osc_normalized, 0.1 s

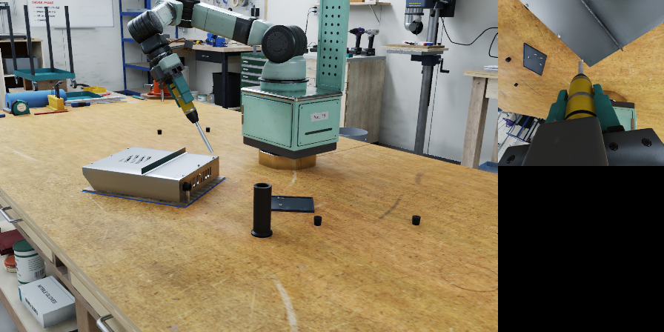R 362 -48 993, -29 39 -87, -12 -92 -37, 36. Camera 1094 1133 1217, -61 -74 -29, -78 63 1

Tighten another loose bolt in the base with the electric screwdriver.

[-0.029, 0.061, 0.075, -0.099, -0.067, 0.000, 0.45]
